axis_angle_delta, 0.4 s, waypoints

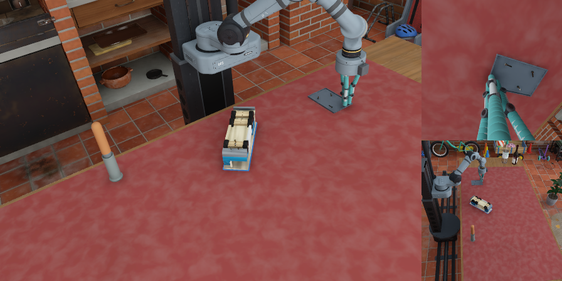R 527 306 23, 0 0 -100, -47 -88 0, 8. Base. Camera 1436 -639 906, -72 29 -63, 46 88 -13

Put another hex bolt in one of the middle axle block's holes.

position: 0.6 0.1 0.0; gripper: 0.9
base: 0.0 0.0 0.0
